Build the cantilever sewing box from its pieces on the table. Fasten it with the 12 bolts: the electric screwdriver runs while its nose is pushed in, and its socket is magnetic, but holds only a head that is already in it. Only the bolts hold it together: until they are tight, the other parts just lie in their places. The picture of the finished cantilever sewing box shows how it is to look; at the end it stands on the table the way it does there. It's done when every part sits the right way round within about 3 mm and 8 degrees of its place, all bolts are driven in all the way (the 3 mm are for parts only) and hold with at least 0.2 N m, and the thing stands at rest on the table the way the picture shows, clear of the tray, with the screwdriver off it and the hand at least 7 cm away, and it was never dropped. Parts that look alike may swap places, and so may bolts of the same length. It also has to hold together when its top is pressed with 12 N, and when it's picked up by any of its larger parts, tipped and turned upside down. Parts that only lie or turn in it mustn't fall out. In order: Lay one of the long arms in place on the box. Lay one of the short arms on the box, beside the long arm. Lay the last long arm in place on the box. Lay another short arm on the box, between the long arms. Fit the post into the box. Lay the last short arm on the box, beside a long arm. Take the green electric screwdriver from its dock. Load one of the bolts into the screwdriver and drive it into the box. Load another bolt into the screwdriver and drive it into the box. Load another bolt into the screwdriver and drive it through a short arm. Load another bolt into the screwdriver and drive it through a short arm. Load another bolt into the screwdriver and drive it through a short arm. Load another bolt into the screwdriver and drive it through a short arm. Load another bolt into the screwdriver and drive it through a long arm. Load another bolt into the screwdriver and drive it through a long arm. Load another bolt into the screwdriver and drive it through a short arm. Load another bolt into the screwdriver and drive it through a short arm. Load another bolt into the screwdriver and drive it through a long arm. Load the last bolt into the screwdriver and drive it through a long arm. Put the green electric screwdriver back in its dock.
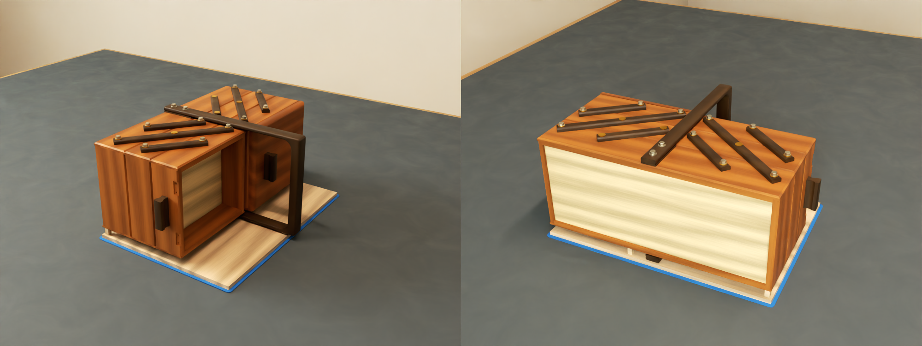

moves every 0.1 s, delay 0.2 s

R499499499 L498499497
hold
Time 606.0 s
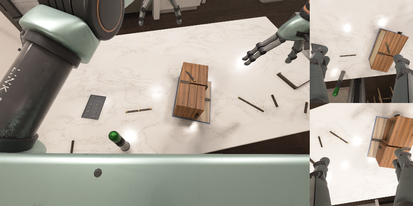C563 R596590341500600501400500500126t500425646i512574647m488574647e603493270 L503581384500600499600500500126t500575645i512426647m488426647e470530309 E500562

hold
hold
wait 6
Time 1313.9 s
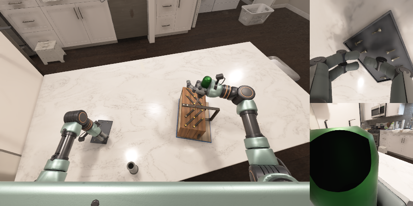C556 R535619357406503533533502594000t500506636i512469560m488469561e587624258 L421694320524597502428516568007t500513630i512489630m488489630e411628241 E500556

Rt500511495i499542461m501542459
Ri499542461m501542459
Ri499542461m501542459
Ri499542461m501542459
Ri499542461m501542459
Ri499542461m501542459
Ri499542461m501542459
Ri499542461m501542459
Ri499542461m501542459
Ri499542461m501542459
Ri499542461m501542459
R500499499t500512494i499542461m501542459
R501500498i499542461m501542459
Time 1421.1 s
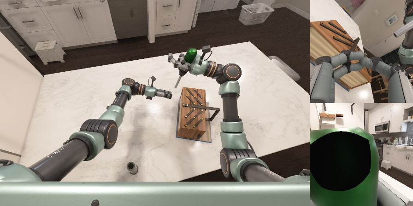C557 R511587362405486528529498596000t500507636i512469559m488469561e567624271 L520644359598517487504427431000t500505629i512496630m488496630e451610291 E500556

Ri498542461m502542459
Ri498542461m502542459
Ri498542461m502542459
Ri498542461m502542459
Ri498542461m502542459
Ri498542461m502542459
Rt500508497i498542461m502542459
Ri498542461m502542459
Ri498542461m502542459
Ri498542461m502542459
Ri498542461m502542459
Ri498542461m502542459
Rt500509495i498542461m502542459
Ri498542461m502542459
Ri498542461m502542459
Ri498542461m502542459
Ri498542461m502542459
Ri498542461m502542459
Ri498542461m502542459
Ri498542461m502542459
Ri498542461m502542459
Ri498542461m502542459
Ri498542461m502542459
Ri498542461m502542459
R499501497501498499500i498542461m502542459 L500498498
R497506494502495498500i498542461m502542459
R496510491503491498500i498542461m502542459 L500497498
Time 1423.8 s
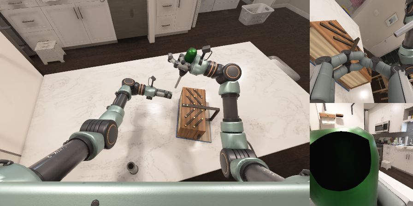C557 R511587362405486528528498596000t500506636i512469559m488469561e567624271 L520644359598517487504427431000t500505629i512496630m488496630e451610291 E500556

R495511489504488497500i498542461m502542459
R494510488505487497500i498542461m502542459 L500497498
R495509489505487497500i498542461m502542459 L500497499
R496508489504488497500i498542461m502542459 L500496499
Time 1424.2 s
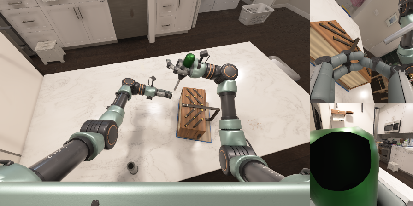C557 R509592359402487513514492599000t500506636i512469559m488469561e566623273 L520644359598517487504427431000t500505629i512496630m488496630e451610291 E500556

R497505491503491498500i498542461m502542459
R497503493502494498500i498542461m502542459 L500497497
R498502496501497498500i498542461m502542459
R499501497501498498500i498542461m502542459
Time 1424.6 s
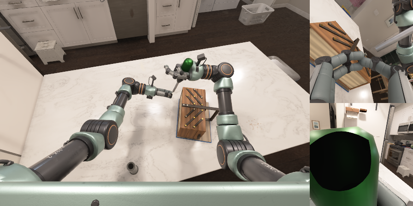C557 R508595354401488498499487599000t500506636i512469559m488469561e565621277 L521643360598517487504427431000t500505629i512496630m488496630e452610291 E500556

Ri498542461m502542459
Ri498542461m502542459
Ri498542461m502542459
Ri498542461m502542459
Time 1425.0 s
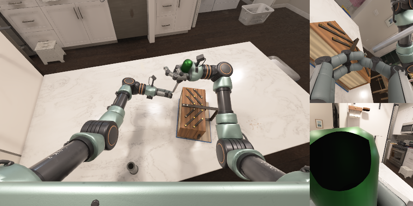C557 R507596354401490495496486599000t500506636i512469559m488469561e564621278 L521643359598517487504427431000t500505629i512496630m488496630e452610290 E500556

Ri498542461m502542459 L499498498
Ri498542461m502542459
Ri498542461m502542459
Ri498542461m502542459
Ri498542461m502542459
Ri498542461m502542459
Ri498542461m502542459
Ri498542461m502542459
Ri498542461m502542459
Ri498542461m502542459
Ri498542461m502542459
Ri498542461m502542459
Ri498542461m502542459
Ri498542461m502542459
Ri498542461m502542459
Ri498542461m502542459
Ri498542461m502542459
Ri498542461m502542459
Ri498542461m502542459
Ri498542461m502542459
Ri498542461m502542459
Ri498542461m502542459
Ri498542461m502542459
Ri498542461m502542459
Ri498542461m502542459
Ri498542461m502542459
Ri498542461m502542459
Ri498542461m502542459
Ri498542461m502542459
Ri498542461m502542459
Ri498542461m502542459
Ri498542461m502542459
Ri498542461m502542459
Ri498542461m502542459
Ri498542461m502542459 L500496498
Ri498542461m502542459 L500494498t500498499i500502499m500502499
Ri498542461m502542459 L500494498
Ri498542461m502542459 L499494498
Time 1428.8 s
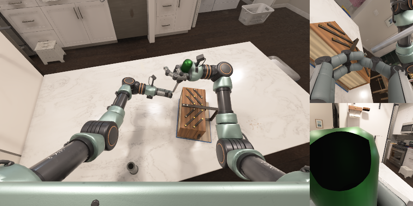C557 R507596354401490495496486599000t500506636i512469559m488469561e564621278 L521642359598517487504427431000t500505629i512496630m488496630e452611290 E500556

Ri498542461m502542459 L499495498
Ri498542461m502542459 L500495498
Ri498542461m502542459 Lm500501499
Ri498542461m502542459 L500497499
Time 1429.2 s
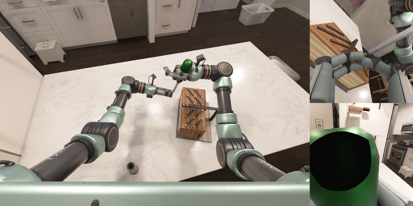C557 R507596354401490495496486599000t500506636i512469559m488469561e564621278 L521641359598517487504427431000t500505629i512496630m488496630e452611289 E500556

Ri498542461m502542459 L500497499
Ri498542461m502542459 L500497498
Ri498542461m502542459 L499498498
Ri498542461m502542459 L498498499
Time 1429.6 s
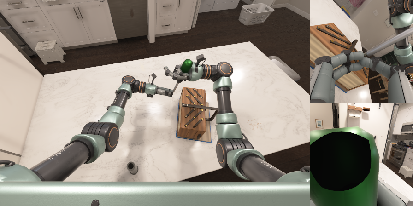C557 R507596354401490495496486599000t500506636i512469559m488469561e564621278 L521640359598517487504427431000t500505629i512496630m488496630e452611289 E500556

Ri498542461m502542459 L498498499
Ri498542461m502542459 L499498497
Ri498542461m502542459 L501499497
Ri498542461m502542459 L502499499
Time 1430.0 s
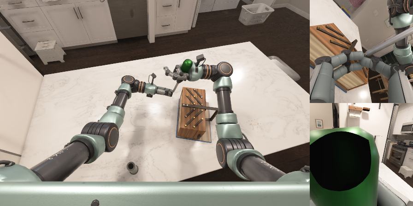C557 R507596354401490495496486599000t500506636i512469559m488469561e564621278 L521640359598517487504427431000t500505629i512496630m488496630e452611289 E500556

Ri498542461m502542459 L500498500
Ri498542461m502542459 L498498498
Ri498542461m502542459
Ri498542461m502542459 L500498497
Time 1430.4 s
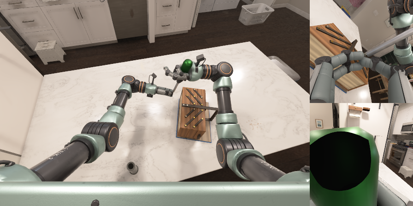C557 R507596354401490495496486599000t500506636i512469559m488469561e564621278 L521640360598517487504427431000t500505629i512496630m488496630e452611289 E500556

Ri498542461m502542459
Ri498542461m502542459 L500497499
Ri498542461m502542459
Ri498542461m502542459 L499497498
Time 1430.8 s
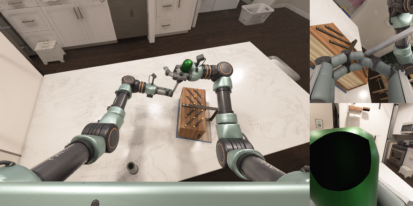C557 R507596354401490495496486599000t500506636i512469559m488469561e564621278 L521639359598517487504427431000t500505629i512496630m488496630e452612289 E500556

Ri498542461m502542459
Ri498542461m502542459
Ri498542461m502542459
Ri498542461m502542459 L499499499
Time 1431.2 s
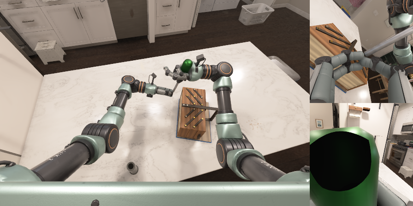C557 R507596354401490495496486599000t500506636i512469559m488469561e564621278 L521639359598517487504427431000t500505629i512496630m488496630e452612289 E500556

Ri498542461m502542459 L499501499
Ri498542461m502542459 L500503499
Ri498542461m502542459 L500503499
Ri498542461m502542459 L499502498t500498499
Ri498542461m502542459
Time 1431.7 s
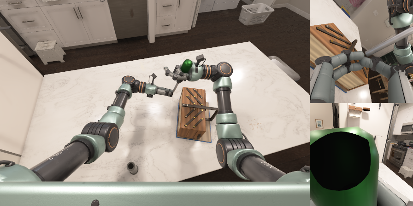C557 R507597354401490495496486599000t500506636i512469559m488469561e564621278 L521640359598517487503427431000t500505629i512496630m488496630e452611289 E500556

Ri498542461m502542459 L499501498
Ri498542461m502542459
Ri498542461m502542459
Ri498542461m502542459
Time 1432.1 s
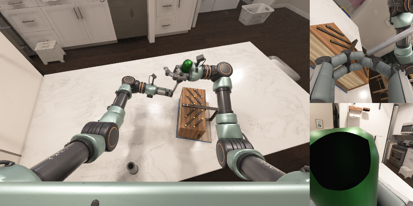C557 R507597354401489495496486599000t500506636i512469559m488469561e564621278 L521641359598517487503427431000t500505629i512496630m488496630e452611290 E500556

Ri498542461m502542459
Ri498542461m502542459
Ri498542461m502542459
Ri498542461m502542459 Lm500502499
Ri498542461m502542459
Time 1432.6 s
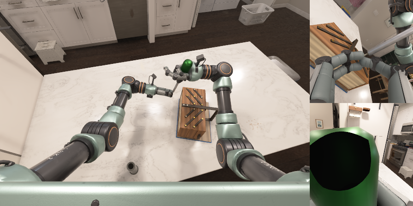C557 R507596354401489495496486599000t500506636i512469559m488469561e564621278 L521641359598517487504427431000t500504628i512496630m488496630e452611290 E500556

Ri498542461m502542459
Ri498542461m502542459
Ri498542461m502542459
Ri498542461m502542459
Ri498542461m502542459
Ri498542461m502542459
Ri498542461m502542459
Ri498542461m502542459
Ri498542461m502542459
Ri498542461m502542459
Ri498542461m502542459
Ri498542461m502542459
Ri498542461m502542459
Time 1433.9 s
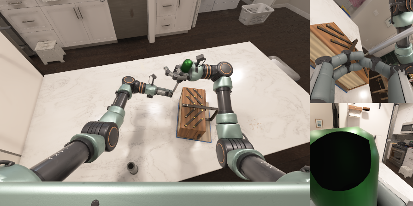C557 R507596354401490495496486599000t500507636i512469559m488469561e564621278 L521641359598517487504427431000t500504628i512497630m488496630e452611290 E500556

Rt500508495i498542461m502542459
Ri498542461m502542459
Ri498542461m502542459
Ri498542461m502542459
Ri498542461m502542459
Ri498542461m502542459
Rt500507497i498542461m502542459
Ri498542461m502542459
Ri498542461m502542459
Ri498542461m502542459
Ri498542461m502542459
Ri498542461m502542459
Ri498542461m502542459
Rt500507497i498542461m502542459
Ri498542461m502542459
Ri498542461m502542459
Ri498542461m502542459
Ri498542461m502542459
R499498499500500500500i498542461m502542459
Ri498542461m502542459
Ri498542461m502542459
Ri498542461m502542459
Rt500508497i498542461m502542459
Ri498542461m502542459
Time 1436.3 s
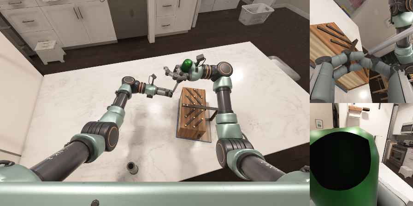C557 R507596354401490495496486599000t500506637i512469559m488469561e564621278 L521641359598517487504427431000t500504628i512497630m488496630e452611290 E500556

Ri498542461m502542459
Ri498542461m502542459
Ri498542461m502542459
Ri498542461m502542459
Rt500509495i498542461m502542459
Ri498542461m502542459
Ri498542461m502542459
Ri498542461m502542459
Ri498542461m502542459
Ri498542461m502542459 Li500501499
Ri498542461m502542459 Lt500503500i500498500m500498500
Ri498542461m502542459 Lt500509501i500492500m500493500
Rt500509495i498542461m502542459 Lt500511502i500489501m500490501
Ri498542461m502542459 Lt500509501
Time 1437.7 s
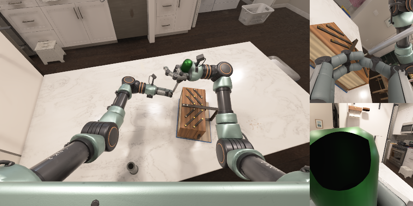C557 R507596354401490495496486599000t500506637i512469559m488469561e564621278 L521641359598517487504427431000t500505628i512496630m488495630e452611290 E500556

Ri498542461m502542459
Ri498542461m502542459 Li500498500m500498500
R500499498i498542461m502542459
R500498498i498542461m502542459 L499499498
R500497498i498542461m502542459 L499500498
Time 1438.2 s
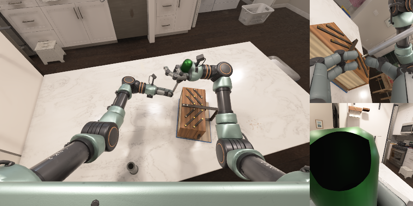C557 R507596354401489495496486599000t500507636i512469559m488469561e564621278 L521641359598517487504427431013t500515629i512486631m488486631e452611290 E500556

R500496497i498542461m502542459 L499502499
R500494497t500509496i498542461m502542459 L497503500
R500492497i498542461m502542459 L495504500
R500489496i498542461m502542459 L492504500
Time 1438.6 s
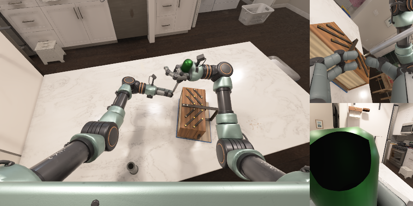C557 R508596354401489495496486599000t500507636i512469559m488469561e564621278 L521642360598517487504427432013t500516629i512486631m488486631e452611290 E500556

R503490497500501498500i498542461m502542459 L487505500500500501500
R512498501499503498500t500509496i498542461m502542459 L480507498500501505500
R522505505498506498500i498542461m502542459 L474509496501502509500t500499500i500501500m500501500
R530510508496508497500i498542461m502542459 L466511493502503513500
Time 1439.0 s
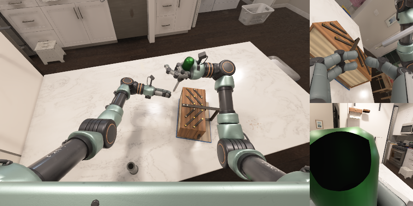C557 R508593353401490495497486599000t500506636i512469559m488469561e565621278 L518644360598517487504427431013t500516629i512486631m488486631e450610292 E500556

R536511509496509497500i498542461m502542459 L459512491503503516500
R539514510496510496500i498542461m502542459 L455513490503502518500
R540515509495511496500i498542461m502542459 L454512490502501519500t500499500m500501500
R542514509494512496500i498542461m502542459 L453513490502501519500
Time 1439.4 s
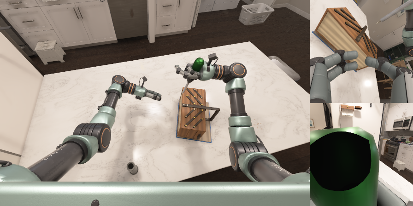C557 R521597357400493507507491599000t500506637i512469559m488469561e576621275 L503650358592535484515431429012t500515629i512486631m488486631e444614288 E500556

R540514508494512496500i498542461m502542459 L454514489503501519500i500501500
R536518507495512496500i498542461m502542459 L453515486503501519500
R527521505496509497500i498542461m502542459 L454514485503501519500
R516523502497506497500i498542461m502542459 L454515486503500519500t500499500m500501500
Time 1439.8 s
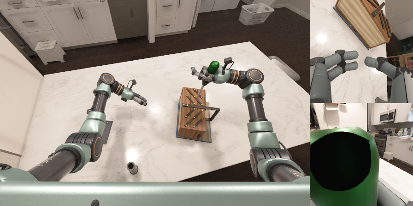C557 R539604362403499524524498597000t500506637i512469559m488469561e590618269 L483657354578561485533440427010t500514629i512487631m488487631e437619282 E500556

R507524501i498542461m502542459 L453515488503500520500
R500520499t500510495i498542461m502542459 L455514487503500519500t500498499i500502499m500502499
R498513499i498542461m502542459 L456513486503500519500t500496497i500504498m500504498
R498506498i498542461m502542459 L454514483503500520500t500494497i500505498m500505498
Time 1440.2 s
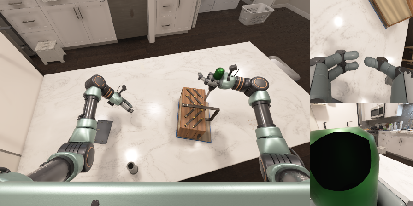C557 R548614364406503533533501594000t500506637i512469559m488469561e594618265 L466664349560579488546454425009t500514629i512487631m488487631e430623275 E500556

Ri498542461m502542459 L453514483503499521500t500497499m500503499
Ri498542461m502542459 L453513484503499522500t500502502i500499501m500498501
Ri498542461m502542459 L453512485503499522500m500497502
Ri498542461m502542459 L454513484503498522500
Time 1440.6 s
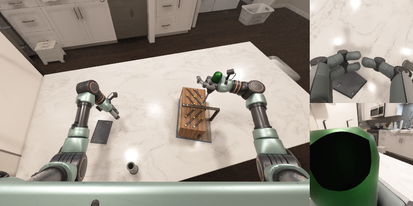C557 R548619364406503533533501594000t500506637i512469559m488469561e593619265 L443672342530595493559475423000t500509627i512492629m488492629e425626266 E500556

Ri498542461m502542459 L456514483503498522500
Ri498542461m502542459 L460517484503499522500
Ri498542461m502542459 L465520486503500519500
Ri498542461m502542459 L476523490502501513500
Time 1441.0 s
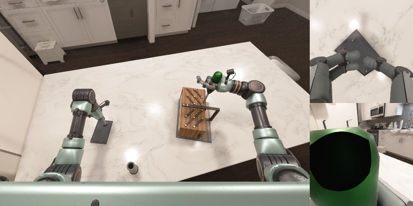C557 R548619364406503533533501594000t500506637i512469559m488469561e593619265 L425678337503600497565496424005t500512629i512490630m488489631e422629257 E500556

Ri498542461m502542459 L485525493501501508500
Ri498542461m502542459 L494522496501500504500
Rt500509494i498542461m502542459 L498517498
Ri498542461m502542459 L499508499
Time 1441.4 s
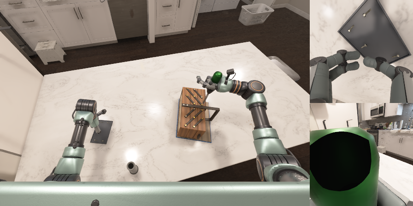C556 R548619364406503533533501594000t500506637i512469559m488469561e593619265 L411689332478597500563515424006t500512629i512490630m488489631e423630251 E500556

Ri498542461m502542459
Ri498542461m502542459 L500499499
Rt500508496i498542461m502542459
Rt500508497i498542461m502542459
Rt500507497i498542461m502542459
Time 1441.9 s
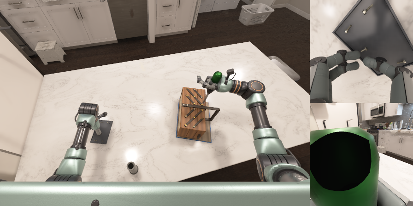C557 R548619364406503533533501594000t500508635i512469559m488469561e593619265 L410694332476597501563516424006t500512629i512490630m488489631e424630251 E500556

Ri498542461m502542459
Ri498542461m502542459
Ri498542461m502542459
Ri498542461m502542459
Ri498542461m502542459
Rt500507497i498542461m502542459
Ri498542461m502542459
Ri498542461m502542459
Ri498542461m502542459
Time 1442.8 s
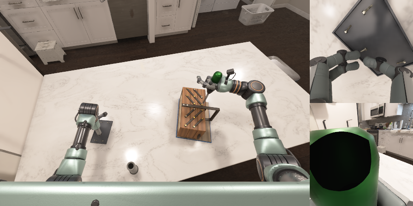C557 R548619364406503533533501594000t500506636i512469559m488469561e593619265 L410694332476597501563516424006t500512629i512490630m488489631e424630250 E500556

Ri498542461m502542459
Ri498542461m502542459
Ri498542461m502542459
Ri498542461m502542459
Ri498542461m502542459
Ri498542461m502542459
Ri498542461m502542459
Ri498542461m502542459
Ri498542461m502542459
Ri498542461m502542459
R499500499i498542461m502542459
R498501499i498542461m502542459
R498501499i498542461m502542459
Ri498542461m502542459
R499500498i498542461m502542459
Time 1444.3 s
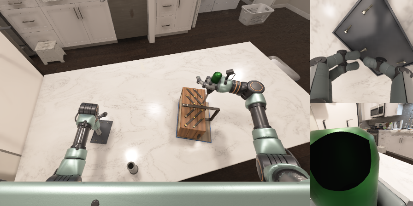C557 R547620364406503533533501594000t500506636i512469559m488469561e592619265 L410694332476597501563516424006t500512629i512490630m488489631e424630250 E500556

Ri498542461m502542459
R499500499i498542461m502542459
Ri498542461m502542459
R498499499i498542461m502542459
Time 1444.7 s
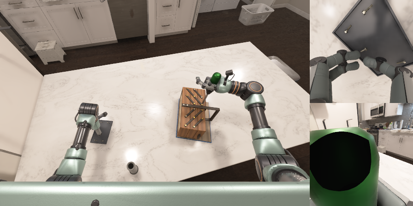C557 R547620364406503533533501594000t500506636i512469559m488469561e592619265 L410694332476597501563516424006t500512629i512490630m488489631e424630250 E500556

R498499499i498542461m502542459
R499500498i498542461m502542459
Ri498542461m502542459
R500499498i498542461m502542459
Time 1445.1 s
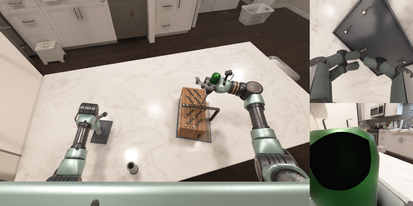C557 R547621364406503533533501594000t500506636i512469559m488469561e591619265 L410694332476597501563516424006t500512629i512490630m488489631e424630250 E500556

R501499498i498542461m502542459
R501500499i498542461m502542459
R500500500i498542461m502542459
R499499500i498542461m502542459
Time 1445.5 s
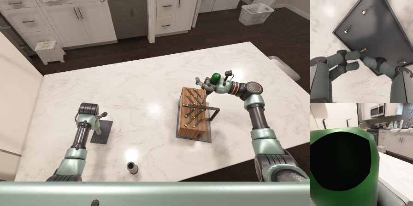C557 R547621364406503533533501594000t500506636i512469559m488469561e592619265 L410694332476597501563516424006t500512629i512490630m488489631e424630250 E500556

R498499500i498542461m502542459
R498499499i498542461m502542459
R499499498i498542461m502542459
R500500498i498542461m502542459
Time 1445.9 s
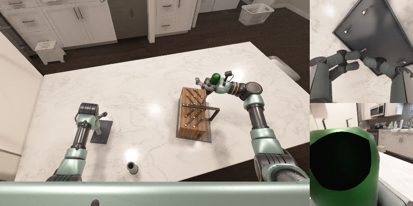C557 R547622365406503533533502594000t500506636i512469559m488469561e591619266 L410694332476597501563516424006t500512629i512490630m488489631e424630250 E500556

Ri498542461m502542459
Ri498542461m502542459
Ri498542461m502542459
Ri498542461m502542459
Ri498542461m502542459
Ri498542461m502542459
Ri498542461m502542459
Ri498542461m502542459
Ri498542461m502542459
R500501498i498542461m502542459
R500503498i498542461m502542459
R500504499i498542461m502542459
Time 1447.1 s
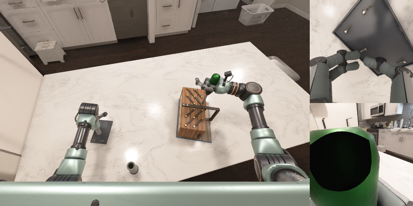C556 R547622365406504533533501594000t500506636i512469559m488469561e591619266 L410694332476597501563516424006t500512629i512490630m488489631e424630251 E500556

R500503499i498542461m502542459
R500503499i498542461m502542459
R500504499i498542461m502542459
Ri498542461m502542459
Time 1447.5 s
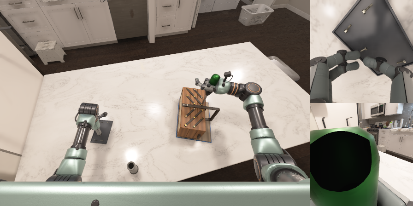C556 R547623365406504533533501594000t500506636i512469559m488469561e591620266 L410694332476597501563516424006t500512629i512490630m488489631e424630251 E500556

Ri498542461m502542459
Ri498542461m502542459
Ri498542461m502542459
Ri498542461m502542459
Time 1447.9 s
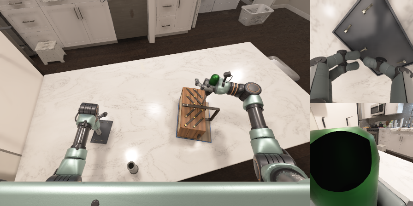C556 R547624365406505533533501594000t500506636i512469559m488469561e591620266 L410694332476597501563516424006t500512629i512490630m488489631e424630251 E500556

R501503498i498542461m502542459
R501504498i498542461m502542459
R501504499i498542461m502542459
R501504499i498542461m502542459
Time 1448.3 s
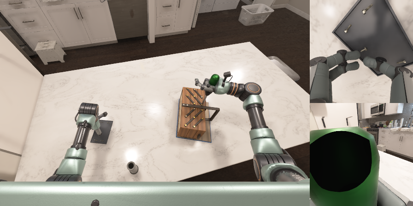C556 R547624365406505533533501594000t500506636i512469559m488469561e591620266 L410694332476597501563516424006t500512629i512490630m488489631e424630251 E500556

Ri498542461m502542459
R501505499i498542461m502542459
Ri498542461m502542459
Ri498542461m502542459
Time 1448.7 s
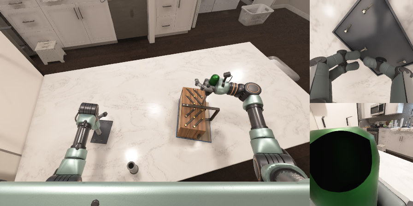C556 R547624365406505533533501594000t500506636i512469559m488469561e591620266 L410694332476597501563516424006t500512629i512490630m488489631e424630251 E500556

Ri498542461m502542459
Ri498542461m502542459
R501504498i498542461m502542459
Ri498542461m502542459 L502500501500499500500
